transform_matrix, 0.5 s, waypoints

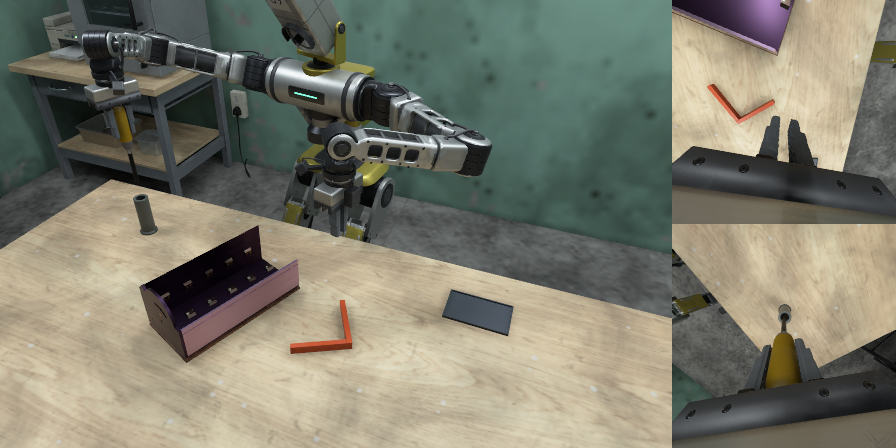R 473 -301 309, 0 0 -100, 99 -17 0, 31. L 400 291 199, 0 0 -100, -100 7 0, 13. Base. Camera 1136 759 824, -69 -44 -58, -55 84 1
right matrix: 0.171 0.985 -0.004 0.473 0.985 -0.171 0.004 -0.301 0.003 -0.005 -1.000 0.309; gripper: 0.031
left matrix: -0.068 -0.998 0.000 0.400 -0.998 0.068 0.000 0.291 0.000 0.000 -1.000 0.199; gripper: 0.013
base: 0.000 0.000 0.000

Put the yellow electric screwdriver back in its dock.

right matrix: 0.168 0.986 -0.005 0.475 0.986 -0.168 0.004 -0.302 0.003 -0.006 -1.000 0.279; gripper: 0.000
left matrix: -0.067 -0.998 0.000 0.400 -0.998 0.067 0.000 0.291 0.000 0.000 -1.000 0.199
